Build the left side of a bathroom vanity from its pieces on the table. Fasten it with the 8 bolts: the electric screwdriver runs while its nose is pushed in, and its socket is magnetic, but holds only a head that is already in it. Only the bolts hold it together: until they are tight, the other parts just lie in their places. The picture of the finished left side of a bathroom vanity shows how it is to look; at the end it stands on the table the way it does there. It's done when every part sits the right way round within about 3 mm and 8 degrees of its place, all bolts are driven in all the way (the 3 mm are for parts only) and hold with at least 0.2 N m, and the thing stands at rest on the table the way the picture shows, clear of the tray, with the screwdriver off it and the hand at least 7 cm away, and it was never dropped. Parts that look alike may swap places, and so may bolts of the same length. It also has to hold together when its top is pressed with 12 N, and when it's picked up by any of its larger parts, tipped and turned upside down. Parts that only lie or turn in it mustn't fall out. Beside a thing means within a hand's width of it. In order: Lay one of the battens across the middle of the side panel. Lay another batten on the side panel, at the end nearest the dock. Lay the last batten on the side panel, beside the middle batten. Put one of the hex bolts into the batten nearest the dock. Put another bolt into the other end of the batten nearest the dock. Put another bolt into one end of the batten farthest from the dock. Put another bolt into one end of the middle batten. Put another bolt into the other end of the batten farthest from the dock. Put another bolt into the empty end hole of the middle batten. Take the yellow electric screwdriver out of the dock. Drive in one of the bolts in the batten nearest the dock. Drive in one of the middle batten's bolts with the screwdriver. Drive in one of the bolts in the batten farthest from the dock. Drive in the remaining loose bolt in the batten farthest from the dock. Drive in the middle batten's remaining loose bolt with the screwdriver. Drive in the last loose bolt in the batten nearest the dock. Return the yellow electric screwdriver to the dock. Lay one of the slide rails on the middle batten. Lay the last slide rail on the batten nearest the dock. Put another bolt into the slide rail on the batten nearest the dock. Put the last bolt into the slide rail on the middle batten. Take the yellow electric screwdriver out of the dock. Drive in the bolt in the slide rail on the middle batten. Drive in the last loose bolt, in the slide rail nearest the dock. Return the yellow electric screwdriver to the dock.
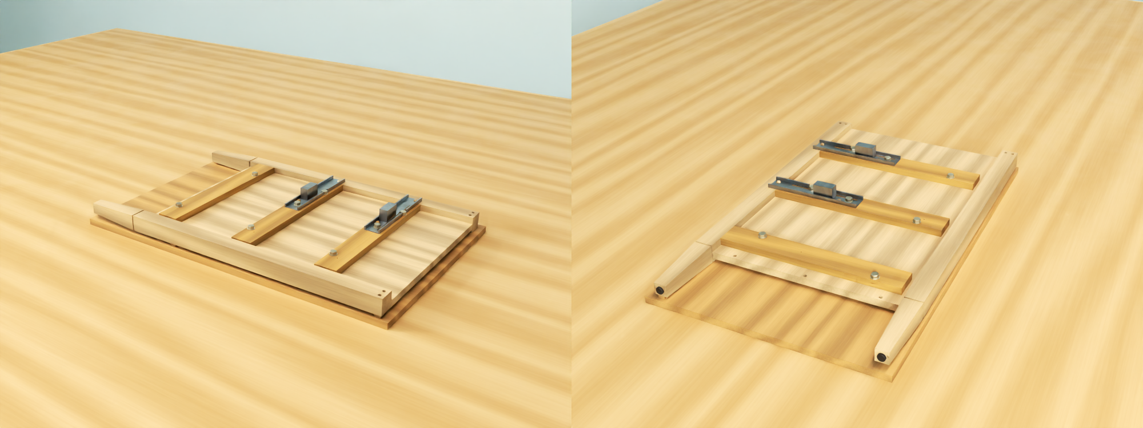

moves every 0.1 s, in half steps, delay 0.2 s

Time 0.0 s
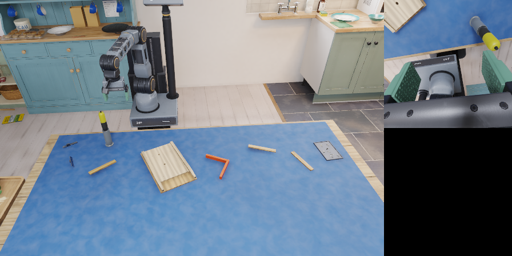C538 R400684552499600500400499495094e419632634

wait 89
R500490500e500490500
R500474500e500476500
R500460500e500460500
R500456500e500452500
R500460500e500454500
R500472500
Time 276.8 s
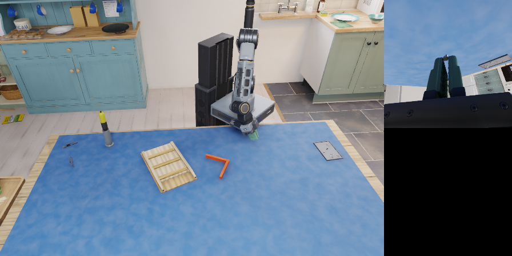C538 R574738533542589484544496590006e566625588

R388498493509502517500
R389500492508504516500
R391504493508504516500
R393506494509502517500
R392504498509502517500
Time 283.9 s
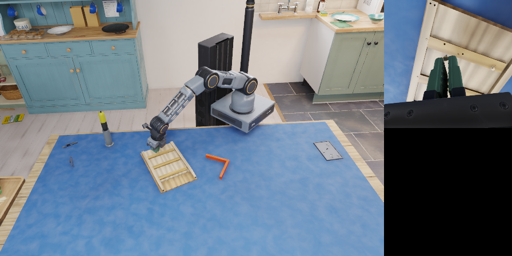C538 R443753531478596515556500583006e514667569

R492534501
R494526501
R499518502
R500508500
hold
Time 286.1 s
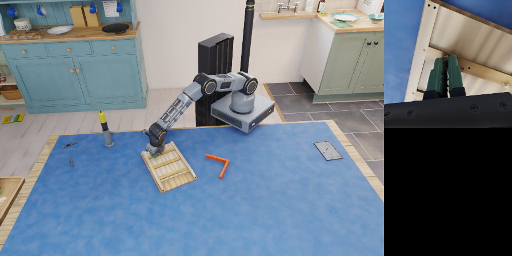C538 R441763531478596515555499583006e511675567

hold
hold
R500500500500500500514
R500500500500500500505
hold
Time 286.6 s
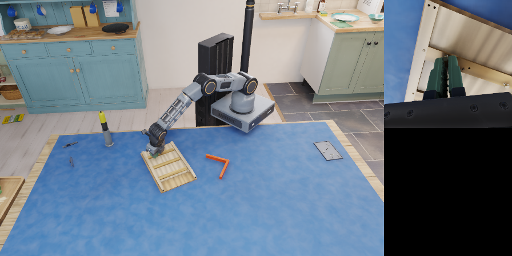C538 R441763531478596515555499583006e511675567

hold
hold
hold
R500500500
hold
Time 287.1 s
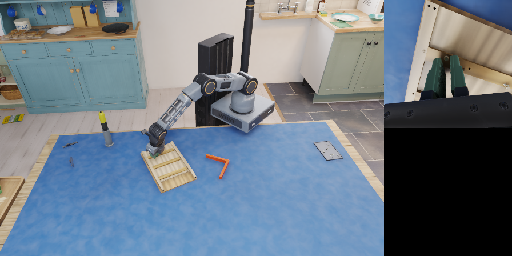C538 R441763531478596515556499583011e511675567

hold
hold
hold
hold
hold
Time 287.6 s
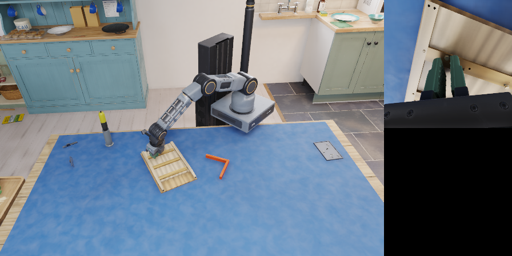C538 R441763531478596515556499583011e511675567

hold
hold
hold
hold
hold
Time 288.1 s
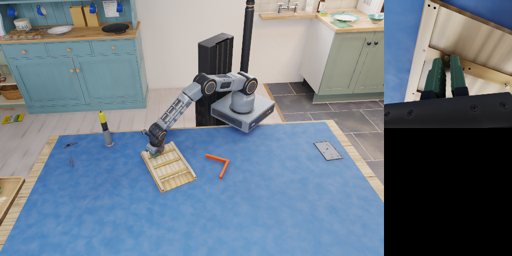C538 R441763531478596515555499583011e511675567

hold
hold
hold
hold
hold
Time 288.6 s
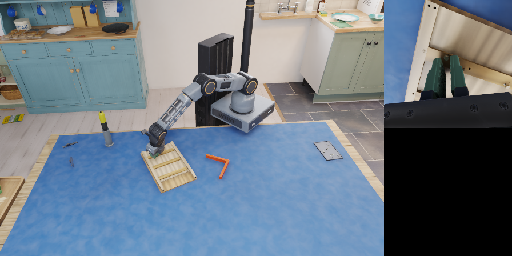C538 R441763531478596515555499583011e511675567

hold
hold
hold
hold
hold
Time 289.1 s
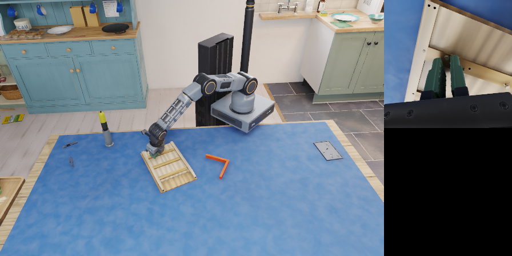C538 R441763531478596515555499583011e511675567

hold
hold
hold
hold
hold
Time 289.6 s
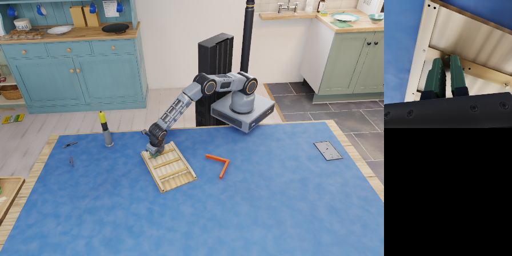C538 R441763531478596515555499583011e511675567

hold
hold
hold
hold
hold
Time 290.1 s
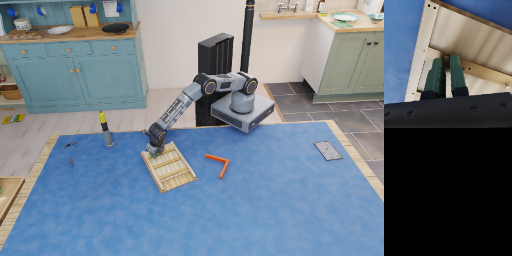C538 R441763531478596515555499583011e511675567

hold
hold
hold
hold
hold
